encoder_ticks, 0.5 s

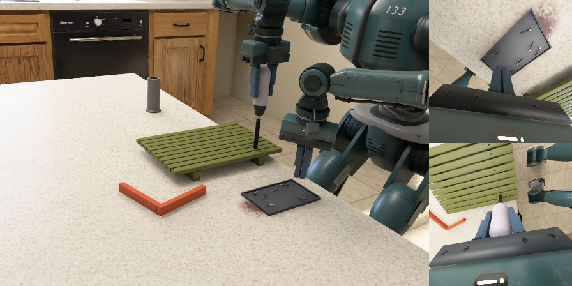R joints 97 23 -88 100 -83 93 -13, 426 -40 184, 0 1 -100, -100 0 0, 33. L joints 83 39 -94 103 -97 82 -81, 446 145 57, 0 -3 -100, 57 -82 2, 2. Torso joints 320. Base. Camera 1110 766 490, -52 -76 -39, -84 54 7
3148,2307,1048,3184,1103,3104,1903,33,2988,2497,984,3223,947,2980,1124,2,320,0,0,2048

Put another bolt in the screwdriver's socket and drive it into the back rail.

3154,2307,1052,3187,1109,3109,1907,0,2882,2561,1092,3208,1070,2782,1184,0,320,0,0,2048
